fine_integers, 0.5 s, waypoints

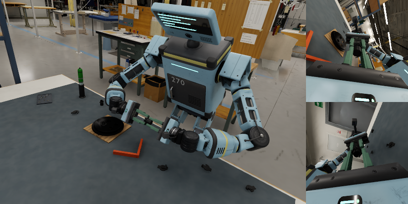R 477 1 954, -1 100 0, 51 1 -86, 29. L 477 36 954, 1 -100 -2, -62 -3 79, 22. Base. Camera 1098 475 1466, -72 -51 -47, -61 78 10
47721,102,95399,-15256,-4209,-4104,2886,47718,3602,95361,15321,-5171,5281,2237,0,0,0

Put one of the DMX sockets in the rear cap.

47711,-43,95397,-15244,-4225,-4079,2884,47704,3458,95360,15334,-5163,5285,0,0,-11,0
